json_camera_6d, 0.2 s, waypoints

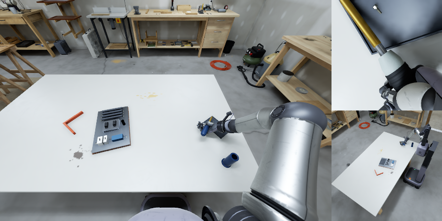R 214 74 712, -80 -41 43, -5 77 63, 0, tips 14 55 98, 18 60 105, 4 32 102, -11 49 102. Base. Head 0 50. Camera 1407, 0 -65 -76
{"arm": {"position": [0.214, 0.074, 0.712], "rotation": [0.594, -0.489, 0.639, -0.047, 0.772, 0.634], "gripper": 0.000, "thumb": [0.014, 0.055, 0.098], "index": [0.018, 0.060, 0.105], "middle": [0.004, 0.032, 0.102], "ring": [-0.011, 0.049, 0.102]}, "base": [0.000, 0.000, 0.000], "head": [-0.001, 0.866]}

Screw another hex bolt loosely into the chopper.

{"arm": {"position": [0.212, 0.074, 0.711], "rotation": [0.590, -0.490, 0.641, -0.066, 0.763, 0.643], "gripper": 0.000, "thumb": [0.017, 0.067, 0.091], "index": [0.017, 0.054, 0.104], "middle": [0.005, 0.027, 0.099], "ring": [-0.011, 0.049, 0.102]}, "base": [0.000, -0.001, 0.000], "head": [0.000, 0.866]}
